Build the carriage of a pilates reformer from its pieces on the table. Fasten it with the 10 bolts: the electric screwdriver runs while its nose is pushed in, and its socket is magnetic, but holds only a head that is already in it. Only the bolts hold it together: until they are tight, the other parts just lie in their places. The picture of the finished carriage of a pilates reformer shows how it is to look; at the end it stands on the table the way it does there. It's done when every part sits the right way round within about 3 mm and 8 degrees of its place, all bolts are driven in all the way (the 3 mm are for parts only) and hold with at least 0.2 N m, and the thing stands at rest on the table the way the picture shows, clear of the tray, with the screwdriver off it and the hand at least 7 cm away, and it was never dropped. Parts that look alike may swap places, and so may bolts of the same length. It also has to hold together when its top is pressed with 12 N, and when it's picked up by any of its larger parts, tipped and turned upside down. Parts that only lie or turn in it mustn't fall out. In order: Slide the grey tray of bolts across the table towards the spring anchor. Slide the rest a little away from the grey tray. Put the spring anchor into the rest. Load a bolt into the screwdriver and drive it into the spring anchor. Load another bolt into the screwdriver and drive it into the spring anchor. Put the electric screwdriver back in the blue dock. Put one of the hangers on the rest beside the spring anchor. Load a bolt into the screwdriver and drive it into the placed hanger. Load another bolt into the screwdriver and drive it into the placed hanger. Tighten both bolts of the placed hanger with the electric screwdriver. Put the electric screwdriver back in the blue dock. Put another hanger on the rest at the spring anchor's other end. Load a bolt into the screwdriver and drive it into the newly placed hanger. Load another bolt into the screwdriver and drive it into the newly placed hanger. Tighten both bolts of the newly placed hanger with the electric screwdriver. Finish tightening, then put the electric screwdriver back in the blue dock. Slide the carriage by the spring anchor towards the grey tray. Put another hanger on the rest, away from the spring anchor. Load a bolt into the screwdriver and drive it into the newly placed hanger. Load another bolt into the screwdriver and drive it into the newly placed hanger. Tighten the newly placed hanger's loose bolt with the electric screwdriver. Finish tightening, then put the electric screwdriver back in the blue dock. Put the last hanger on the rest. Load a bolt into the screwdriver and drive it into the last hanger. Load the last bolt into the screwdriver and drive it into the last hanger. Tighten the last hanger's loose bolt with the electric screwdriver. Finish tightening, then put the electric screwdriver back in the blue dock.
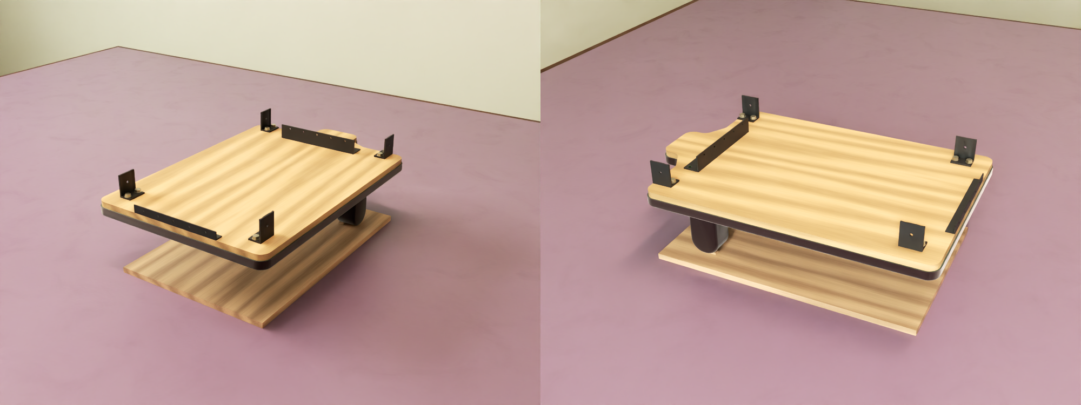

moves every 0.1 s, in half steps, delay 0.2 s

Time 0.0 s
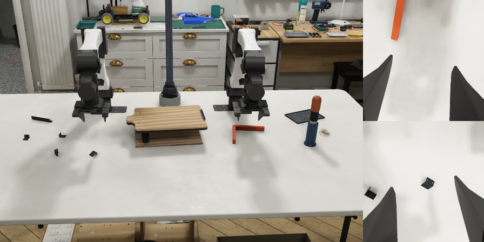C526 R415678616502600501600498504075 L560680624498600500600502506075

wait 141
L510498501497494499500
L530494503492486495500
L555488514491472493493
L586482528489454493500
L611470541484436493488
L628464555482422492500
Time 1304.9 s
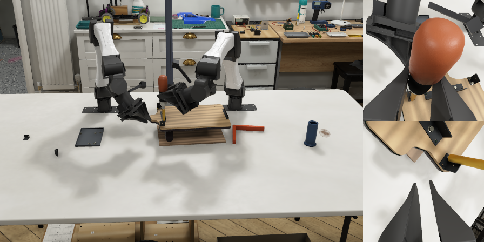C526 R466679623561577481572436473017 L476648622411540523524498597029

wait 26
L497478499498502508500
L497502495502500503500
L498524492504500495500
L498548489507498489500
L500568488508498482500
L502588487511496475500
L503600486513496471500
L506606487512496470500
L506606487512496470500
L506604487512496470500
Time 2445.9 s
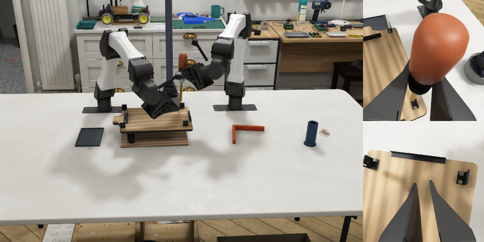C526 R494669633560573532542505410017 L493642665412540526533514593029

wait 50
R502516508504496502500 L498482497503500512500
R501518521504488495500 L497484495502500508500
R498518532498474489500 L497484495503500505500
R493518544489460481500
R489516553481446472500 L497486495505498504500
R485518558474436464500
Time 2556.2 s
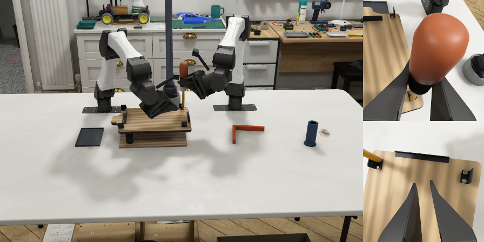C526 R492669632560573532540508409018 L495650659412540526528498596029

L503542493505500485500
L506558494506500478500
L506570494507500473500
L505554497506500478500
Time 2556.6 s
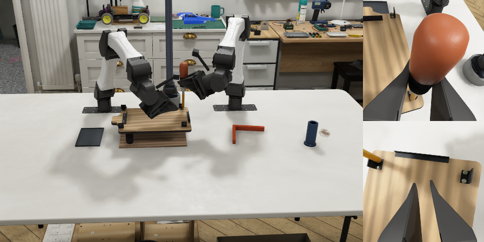C526 R492669631560573532540508409018 L494650659412540526528498596029

L503528498502500487500
L503496501497500499500
L500472504496500509500
L500464507495500512500
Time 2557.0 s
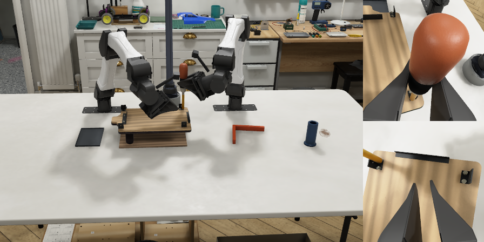C526 R492669631560573532540508409018 L494651659413540527528497596029

L500460507494500513500
hold
hold
hold
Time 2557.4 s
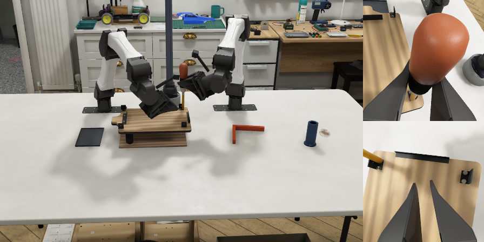C526 R492669631560573532540508409018 L494650659412540527528497596029

hold
hold
hold
hold
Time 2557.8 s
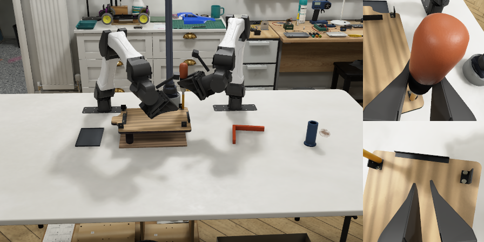C526 R492669631560573532540508409018 L494650659412540527528498596029

L500466504
hold
hold
hold
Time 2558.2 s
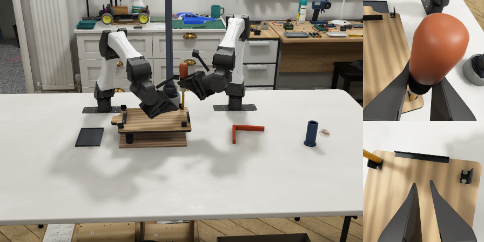C526 R492669631560573532540508409018 L494650659412540527528498596029

hold
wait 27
L499486503499500505500
L502522496503500493500
L503546493507500484500
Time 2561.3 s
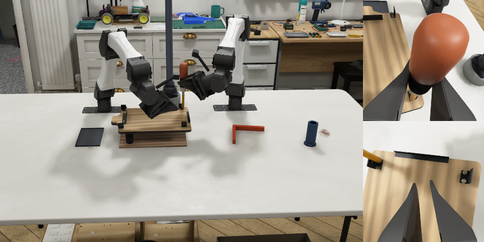C526 R492669631560573532540507408018 L494650659412540526528498596029

L505562492508500479500
L505566492509500476500
hold
L507558496
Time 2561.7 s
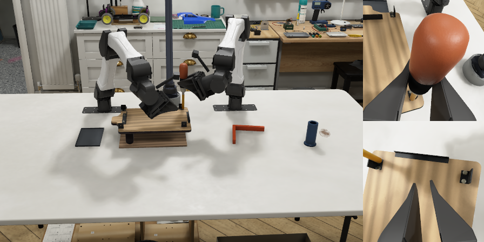C526 R492669631560573532540507408018 L494652658412540527528496596029

L507556496
L504528500502500487500
L500478504496500505500
L501452509494500513500
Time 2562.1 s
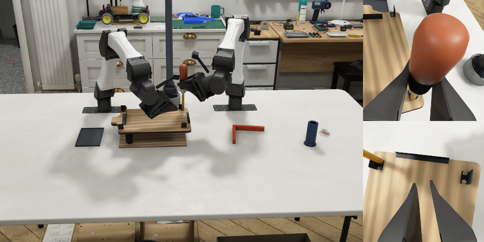C526 R492669631560573532540507408018 L494652658413540527528496596029

L501450509492500514500
L501454509
hold
hold
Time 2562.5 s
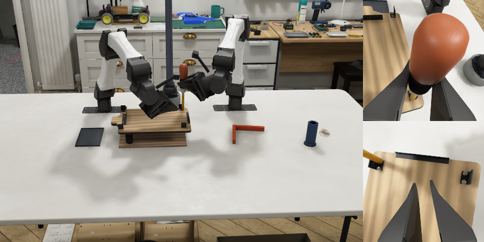C526 R492669631560573532540507408018 L494651658412539527528497596029

hold
hold
hold
hold
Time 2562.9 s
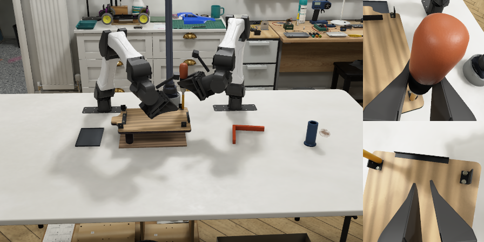C526 R492669631560573532540507408018 L494650659412539527528497596029

hold
hold
hold
hold
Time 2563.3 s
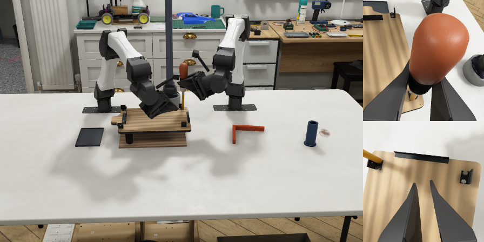C526 R492669631560573532540507408018 L494650659412539527528497596029

hold
hold
hold
L500470504494500510500
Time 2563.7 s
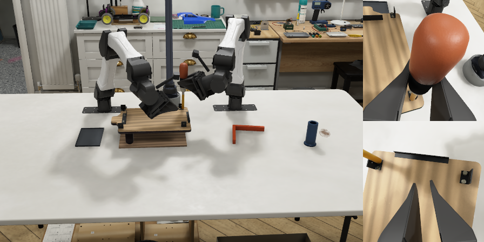C526 R492669631560573532540507408018 L494650659412539527528497596029

L502504499499500498500
L503542493503500486500
L505560492507500480500
L505570492508500474500
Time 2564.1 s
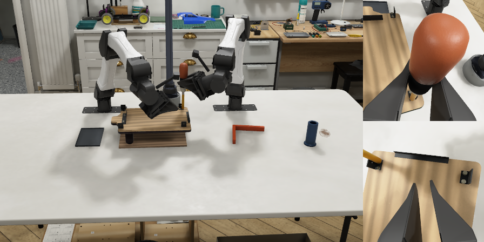C526 R492669631560573532540507408018 L494650659412539526528497596029

L507570491
L506558494506500478500
L503512501499500494500
L500466504494500510500
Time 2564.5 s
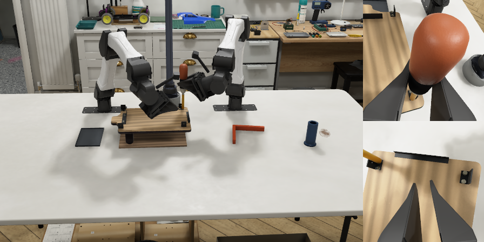C526 R492669631560573532540507408018 L494652658412540527527496596029

L500458507492500514500
L500460507
L500464507
hold
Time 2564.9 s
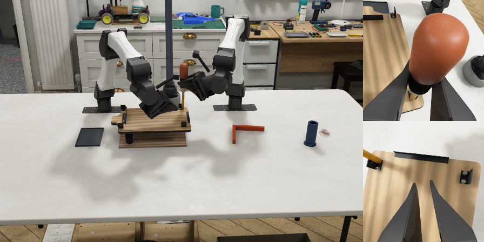C526 R492669631560573532540507408018 L494650658412538527528496596029

hold
hold
hold
hold
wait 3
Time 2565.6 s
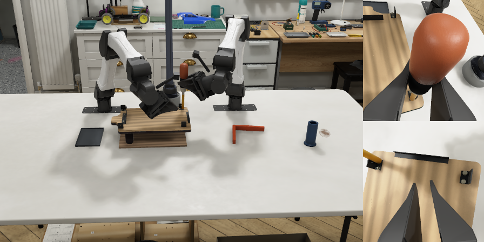C526 R492669631560573532540507408018 L495650658412538527528496596029

hold
hold
hold
hold
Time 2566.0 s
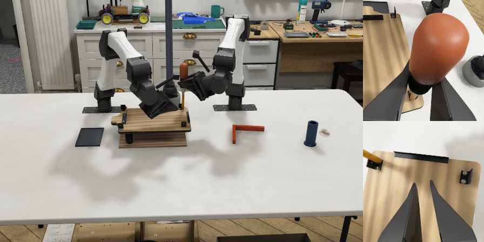C526 R492669631560573532540507408018 L495650658412538527528496596029

hold
L501490502495500503500
L505526497501500490500
L506550494503500482500
